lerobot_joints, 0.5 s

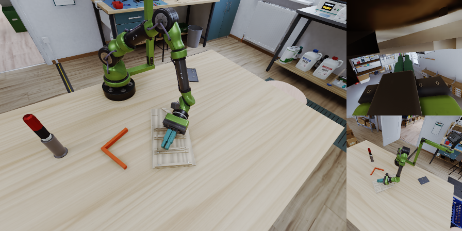R joints -37 50 -13 109 -101 76 -46, 455 -6 57, 47 -83 -30, 87 50 0, 6. Camera 703 -203 584, -50 44 -74, 59 80 8
{"j1.pos": -37.2, "j2.pos": 49.6, "j3.pos": -12.9, "j4.pos": 109.2, "j5.pos": -101.4, "j6.pos": 76.1, "j7.pos": -45.9, "grip.pos": 6}

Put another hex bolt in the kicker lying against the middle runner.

{"j1.pos": -37.4, "j2.pos": 48.4, "j3.pos": -13.1, "j4.pos": 113.6, "j5.pos": -102.9, "j6.pos": 75.3, "j7.pos": -42.1, "grip.pos": 0}
